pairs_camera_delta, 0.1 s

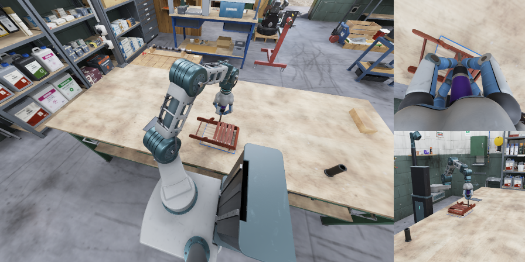R 159 -125 841, 2 57 82, 79 49 -36, 20, tips 0 -19 155, 20 0 155, 0 20 155, -19 0 154. Base. Head -75 54. Camera 776, 0 -59 -81

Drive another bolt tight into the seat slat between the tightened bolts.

position x=+0 y=+2 z=+2 rotation rx=-0.2 ry=+0.0 rz=+0.1 grip=-15 thumb thumb_x=+1 thumb_y=+24 thumb_z=-14 index index_x=-38 index_y=-10 index_z=-28 middle middle_x=+3 middle_y=-30 middle_z=-21 ring ring_x=+34 ring_y=-10 ring_z=-25 | base forward=+0 left=+0 turn_left=+0.0
